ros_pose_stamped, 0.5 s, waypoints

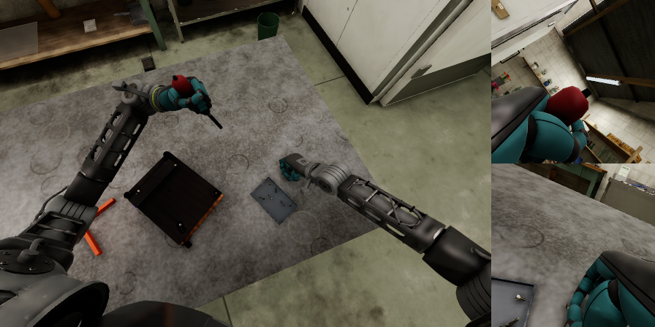R 492 -14 5, -15 18 -97, 67 74 3, 0, tips 18 41 106, 19 53 107, 7 45 63, -10 43 56. L 415 209 372, -52 -83 18, -83 46 -31, 0, tips 35 -62 103, 20 -36 70, 6 -35 70, -9 -31 64. Base. Camera 211 22 736, 33 14 -93, 40 -92 0
right_pose: {position: {x: 0.4921, y: -0.0140, z: 0.0046}, orientation: {x: -0.354, y: -0.927, z: -0.057, w: 0.105}}
right_gripper: {position: 0.0000}
right_thumb: {thumb_x: 0.0179, thumb_y: 0.0406, thumb_z: 0.1055}
right_index: {index_x: 0.0189, index_y: 0.0533, index_z: 0.1074}
right_middle: {middle_x: 0.0066, middle_y: 0.0451, middle_z: 0.0629}
right_ring: {ring_x: -0.0098, ring_y: 0.0434, ring_z: 0.0561}
left_pose: {position: {x: 0.4145, y: 0.2089, z: 0.3717}, orientation: {x: 0.218, y: -0.604, z: 0.473, w: 0.604}}
left_gripper: {position: 0.0000}
left_thumb: {thumb_x: 0.0352, thumb_y: -0.0624, thumb_z: 0.1031}
left_index: {index_x: 0.0198, index_y: -0.0360, index_z: 0.0703}
left_middle: {middle_x: 0.0055, middle_y: -0.0348, middle_z: 0.0695}
left_ring: {ring_x: -0.0091, ring_y: -0.0315, ring_z: 0.0639}
base: {forward: 0.0000, left: 0.0000, turn_left: 0.000}

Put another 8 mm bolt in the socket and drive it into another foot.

right_pose: {position: {x: 0.4931, y: -0.0138, z: 0.0111}, orientation: {x: -0.354, y: -0.928, z: -0.058, w: 0.105}}
right_gripper: {position: 0.0003}
right_thumb: {thumb_x: 0.0187, thumb_y: 0.0449, thumb_z: 0.1029}
right_index: {index_x: 0.0194, index_y: 0.0485, index_z: 0.1049}
right_middle: {middle_x: 0.0066, middle_y: 0.0451, middle_z: 0.0633}
right_ring: {ring_x: -0.0098, ring_y: 0.0430, ring_z: 0.0565}
left_pose: {position: {x: 0.4146, y: 0.2089, z: 0.3722}, orientation: {x: 0.218, y: -0.606, z: 0.472, w: 0.602}}
left_thumb: {thumb_x: 0.0347, thumb_y: -0.0638, thumb_z: 0.1027}
left_index: {index_x: 0.0216, index_y: -0.0458, index_z: 0.0556}
left_middle: {middle_x: 0.0055, middle_y: -0.0438, middle_z: 0.0585}
left_ring: {ring_x: -0.0101, ring_y: -0.0415, ring_z: 0.0540}
base: {forward: -0.0001, left: 0.0000, turn_left: 0.000}
